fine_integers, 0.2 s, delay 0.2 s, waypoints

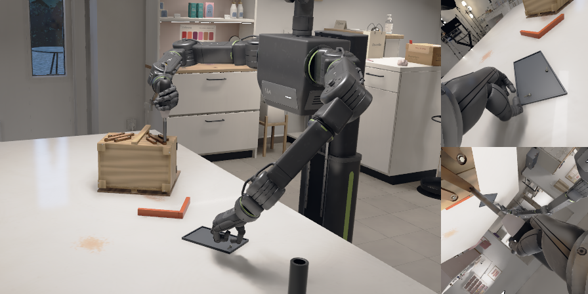R 502 -87 288, 78 59 -21, -62 76 -18, 0, tips 13 40 102, 17 47 104, 5 27 97, -11 39 103, -24 40 91. L 493 353 25, -16 -16 -97, -71 70 0, 4, tips 14 -28 90, 15 -51 92, 5 -37 62, -8 -34 55, -18 -33 50. Base. Camera 1152 1484 622, -47 -84 -26, -88 48 4
50230,-8664,28847,-7244,16417,3335,0,1274,3970,10165,1651,4675,10395,494,2741,9650,-1054,3907,10258,-2370,3958,9066,49323,35339,2517,11324,-27043,1260,360,1423,-2786,9013,1510,-5139,9159,503,-3673,6211,-806,-3375,5533,-1815,-3327,4968,0,0,0

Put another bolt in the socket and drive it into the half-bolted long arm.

50273,-8726,28412,-7143,16401,3369,0,1203,5773,9297,1654,3512,9934,539,2480,9423,-1054,3903,10258,-2379,3862,9100,49343,35371,2486,11321,-27039,1263,310,1433,-2946,9016,1483,-5113,9157,476,-3713,6135,-811,-3402,5534,-1790,-3334,4887,-27,5,-1
